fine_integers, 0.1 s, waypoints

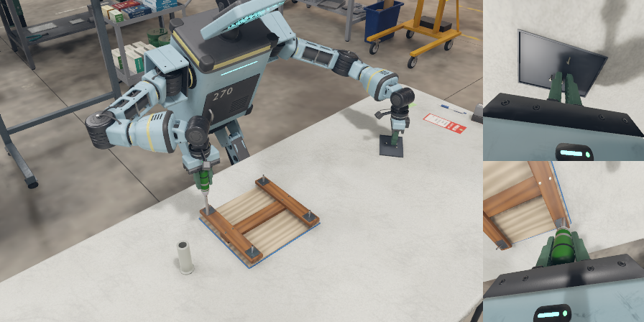R 407 -353 180, 0 0 -100, -13 -99 0, 31. L 542 514 22, 0 0 -100, -65 76 0, 8. Base. Camera 1406 -919 1122, -65 47 -60, 61 79 -4
40686,-35257,18012,31345,-1988,-24,3137,54160,51357,2171,-10854,29474,-61,831,0,0,0

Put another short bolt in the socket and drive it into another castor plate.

40683,-35267,17601,31373,-1992,-17,0,54183,51328,1451,-10897,29449,-55,916,-9,1,1
